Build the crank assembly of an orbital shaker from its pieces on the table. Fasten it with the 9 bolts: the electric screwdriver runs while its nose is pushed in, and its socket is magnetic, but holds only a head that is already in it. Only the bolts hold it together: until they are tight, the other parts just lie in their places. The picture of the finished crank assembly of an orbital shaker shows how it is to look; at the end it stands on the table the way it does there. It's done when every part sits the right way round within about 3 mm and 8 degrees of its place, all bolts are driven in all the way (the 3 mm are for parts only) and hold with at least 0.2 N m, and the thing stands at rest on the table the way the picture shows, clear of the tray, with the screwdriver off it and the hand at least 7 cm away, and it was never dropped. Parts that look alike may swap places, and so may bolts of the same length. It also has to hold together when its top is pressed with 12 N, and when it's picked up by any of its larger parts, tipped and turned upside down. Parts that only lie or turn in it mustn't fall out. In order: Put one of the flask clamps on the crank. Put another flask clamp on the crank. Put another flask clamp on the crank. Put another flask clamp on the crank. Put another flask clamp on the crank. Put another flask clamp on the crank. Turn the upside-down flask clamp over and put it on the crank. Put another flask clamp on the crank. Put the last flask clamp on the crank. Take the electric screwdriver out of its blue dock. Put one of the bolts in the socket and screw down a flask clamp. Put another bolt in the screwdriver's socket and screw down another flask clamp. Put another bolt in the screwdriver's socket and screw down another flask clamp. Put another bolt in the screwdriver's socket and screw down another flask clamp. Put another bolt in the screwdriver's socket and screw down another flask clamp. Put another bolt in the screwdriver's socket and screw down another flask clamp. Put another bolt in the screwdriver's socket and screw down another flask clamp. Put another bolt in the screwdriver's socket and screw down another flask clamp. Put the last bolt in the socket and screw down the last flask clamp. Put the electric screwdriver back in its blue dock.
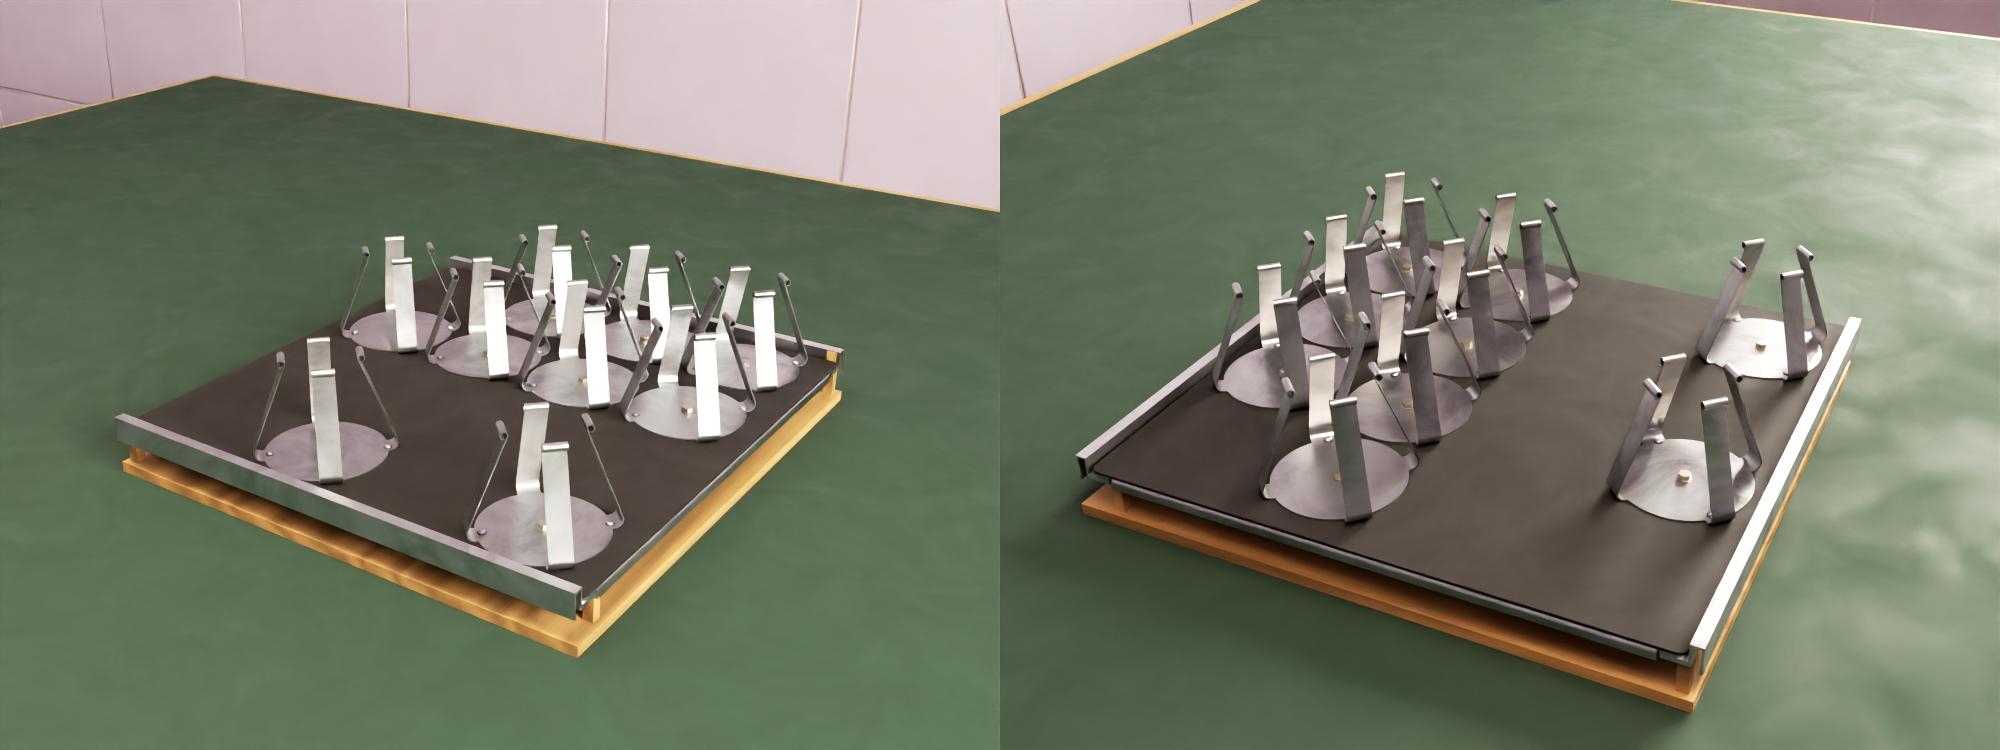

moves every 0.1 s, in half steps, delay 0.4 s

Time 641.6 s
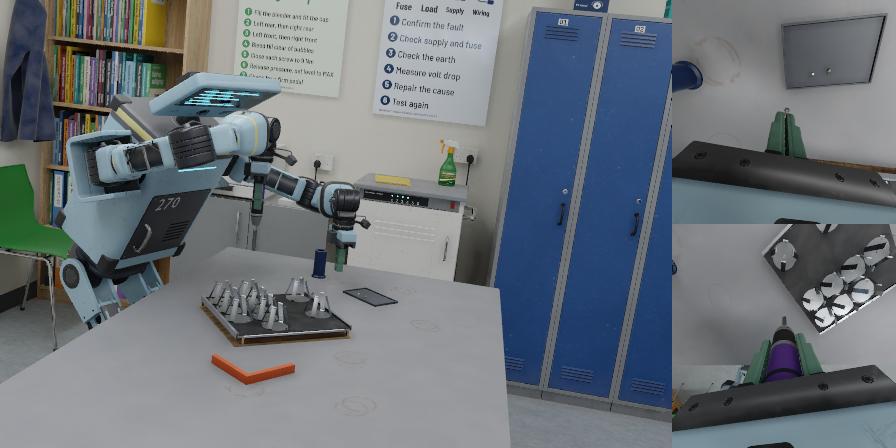C512 R462602750500600500499500400033e425557680 L521652787500600501531501405002e497609858

R509492523500508500500 L462488494490564499500
L463492492482556500500
L465494490471548503500
L465494488463542504500
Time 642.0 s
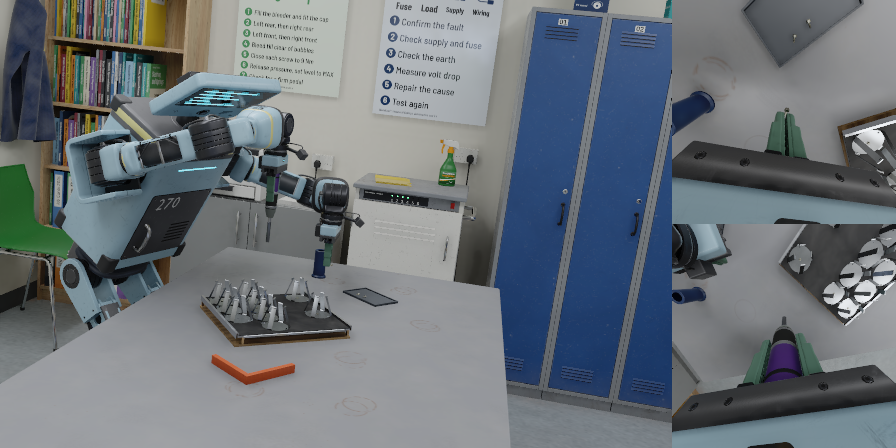C512 R469599766501600500479500402033e434553696 L512649786500600500479500402002e497607860

L463496486458538501500
L463496486454536499500
R500498500 L463494486452534496500
L463494488452532494500e462494564
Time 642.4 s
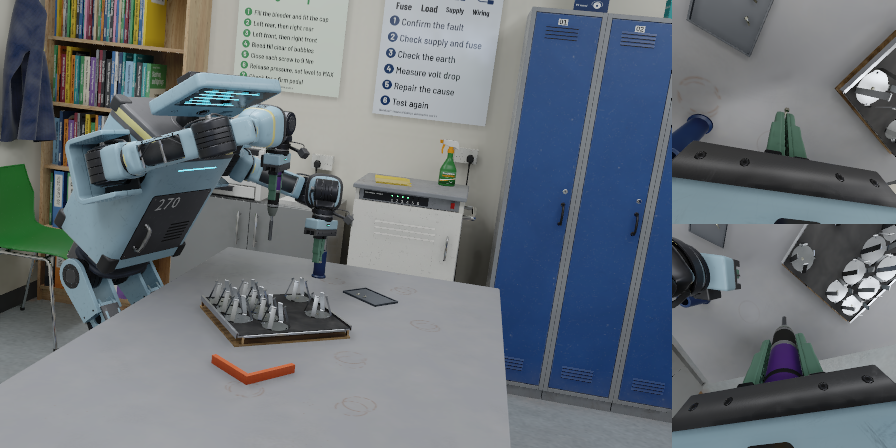C512 R470599768501600500477500403033e435552700 L505647785498599488445488417002e495607866

L463494488453530492500
L463494486453530490500
L463494486451528486500
L465492486450526484500
